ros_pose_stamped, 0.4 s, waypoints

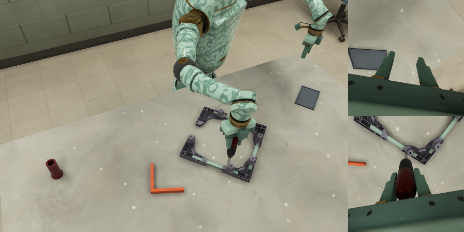R 546 -573 214, 1 -1 -100, 50 86 0, 32. L 521 199 151, 0 -1 -100, 0 100 -1, 46. Base. Camera 774 -1204 1086, -41 51 -75, 78 63 0
right_pose: {position: {x: 0.5461, y: -0.5729, z: 0.2139}, orientation: {x: 0.260, y: 0.966, z: -0.004, w: 0.006}}
right_gripper: {position: 0.0316}
left_pose: {position: {x: 0.5215, y: 0.1991, z: 0.1513}, orientation: {x: 0.001, y: -1.000, z: 0.004, w: 0.002}}
left_gripper: {position: 0.0458}
base: {forward: 0.0000, left: 0.0000, turn_left: 0.000}

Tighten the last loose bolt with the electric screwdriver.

right_pose: {position: {x: 0.5459, y: -0.5729, z: 0.2052}, orientation: {x: 0.261, y: 0.965, z: -0.004, w: 0.006}}
right_gripper: {position: 0.0000}
left_pose: {position: {x: 0.5215, y: 0.1994, z: 0.1514}, orientation: {x: 0.006, y: -1.000, z: 0.006, w: -0.001}}
base: {forward: -0.0003, left: -0.0001, turn_left: 0.000}
